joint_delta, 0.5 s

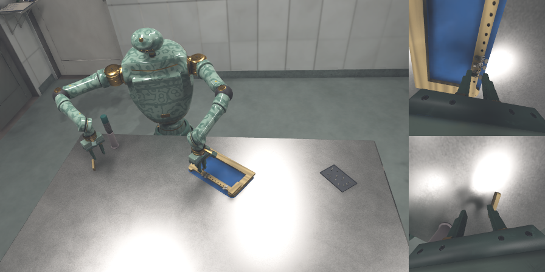R joints 88 76 -88 117 -128 93 -26, 442 -364 70, 5 3 -100, 65 -76 1, 46. L joints 99 27 -102 66 -114 92 -124, 622 202 60, 0 1 -100, 69 -72 -1, 24. Torso joints 237. Base. Camera 1756 280 1282, -75 -3 -66, 6 99 -11

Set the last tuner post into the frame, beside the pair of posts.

R472538516452512508650500 L500500500501500500501476
